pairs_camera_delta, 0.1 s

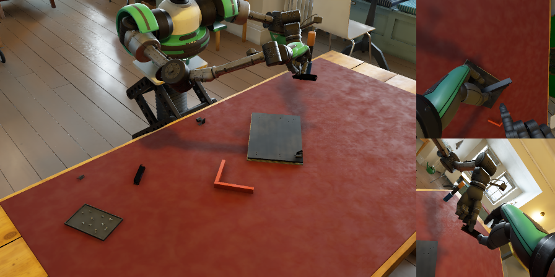R 326 -261 1533, 47 50 73, 43 -85 30, 18, tips 16 24 124, 15 70 125, 6 44 74, -10 41 66, -21 39 59. L 340 -239 1592, -17 86 -48, -47 -50 -73, 1, tips 15 -36 125, 16 -60 125, 7 -45 65, -10 -42 57, -21 -41 52. Base. Camera 1720, 0 -82 -58

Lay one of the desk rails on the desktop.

R: grip=+1 thumb thumb_x=+0 thumb_y=+0 thumb_z=+0 index index_x=+0 index_y=+0 index_z=+0 middle middle_x=+0 middle_y=+0 middle_z=+0 ring ring_x=+0 ring_y=+0 ring_z=+0 little little_x=+0 little_y=+0 little_z=+0 | L: grip=-1 thumb thumb_x=+1 thumb_y=-7 thumb_z=-3 index index_x=+1 index_y=+7 index_z=-2 middle middle_x=+0 middle_y=+0 middle_z=+0 ring ring_x=+0 ring_y=+0 ring_z=+0 little little_x=+0 little_y=+0 little_z=+0 | base forward=+0 left=+0 turn_left=+0.0
